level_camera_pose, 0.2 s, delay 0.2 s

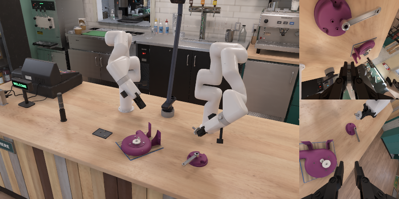R -47 651 1259, 59 76 -27, 29 -51 -81, 26. L 295 788 1183, -62 73 28, -73 -42 -53, 7. Camera 962, 0 44 90, 100 0 0
R488663565559576473529449419026 L574697546438573528427458447007

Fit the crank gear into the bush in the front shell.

R495661562564571470534439428026 L553691548426558533441466427000
